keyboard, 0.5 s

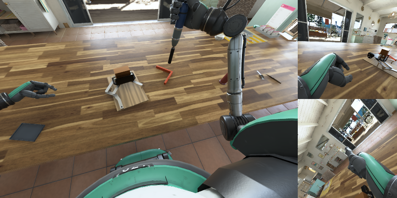R 58 107 440, -100 3 5, 5 1 100, 0, tips 60 98 79, 22 42 71, 5 42 75, -11 38 74, -30 52 78. L -487 432 313, 78 60 20, 4 27 -96, 7, tips 14 -31 124, 15 -63 125, 7 -44 74, -10 -40 66, -21 -39 59. Base. Head -14 49. Camera 505, 3 84 55, 100 -3 0

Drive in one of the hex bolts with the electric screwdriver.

R> a110 f5 s19 q11 middle 0 -1 -1
